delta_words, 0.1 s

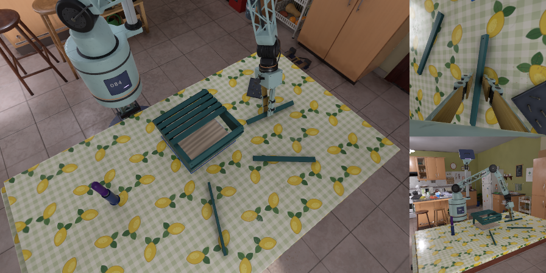R 350 1014 749, 17 92 -35, -41 39 83, 30. Base. Camera 1050, 0 87 50, 100 0 0

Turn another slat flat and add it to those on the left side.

R right 1 down 1 near 1 tipaway 5 tipleft 2 open 3 B500500500
